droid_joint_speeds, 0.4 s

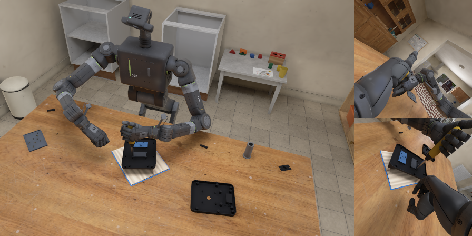R joints 63 32 -58 89 88 -76 -45, 482 -72 102, 0 0 -100, -1 100 0, 4, tips 17 33 107, 18 61 108, 7 44 74, -10 40 66, -21 39 59. L joints 22 31 -22 109 115 -34 18, 452 45 262, -19 -98 11, -97 17 -16, 0, tips 66 -95 79, 21 -45 80, 5 -41 77, -11 -41 76, -29 -48 75. Torso joints 263. Base. Camera 1317 509 1126, -75 -17 -65, -28 96 7

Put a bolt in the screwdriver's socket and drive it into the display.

[0.00, 0.00, 0.00, 0.00, 0.00, 0.00, 0.00, 0.96, 0.000, 0.000, 0.000, 0.000, 0.000, 0.000, 0.000, 0.000, 0.000, 0.000, 0.000, 0.000, 0.000, 0.000, 0.000, -0.01, 0.00, 0.00, 0.00, 0.00, 0.00, -0.01, 1.00, 0.000, 0.000, 0.000, 0.000, 0.000, 0.000, 0.000, 0.000, 0.000, 0.000, 0.000, 0.000, 0.000, 0.000, 0.000, 0.000, 0.000, 0.000, 0.000]
